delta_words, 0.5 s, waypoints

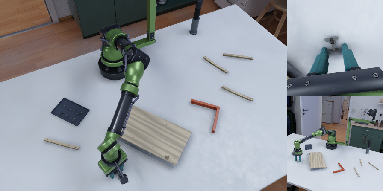R -113 955 334, 0 100 0, -75 0 -66, 35. Camera 967, 0 81 59, 100 0 0

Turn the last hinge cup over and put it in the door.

R right 1 down 2 away 1 tipaway 0 close 1
